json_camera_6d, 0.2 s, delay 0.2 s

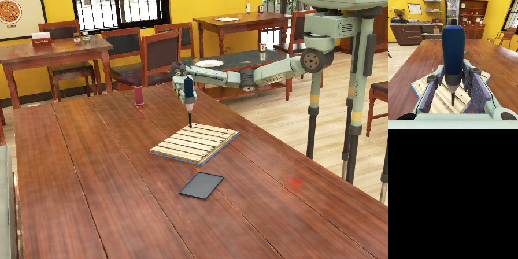R -23 -136 1689, 23 55 -80, -97 12 -19, 37. Base. Camera 690, -5 -92 -39
{"arm": {"position": [-0.023, -0.136, 1.689], "rotation": [0.007, -0.827, -0.562, -0.973, 0.124, -0.193], "gripper": 0.037}, "base": [0.000, 0.000, 0.000]}

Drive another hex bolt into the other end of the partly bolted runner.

{"arm": {"position": [-0.022, -0.132, 1.691], "rotation": [0.004, -0.826, -0.564, -0.973, 0.126, -0.193], "gripper": 0.020}, "base": [0.000, 0.000, 0.000]}
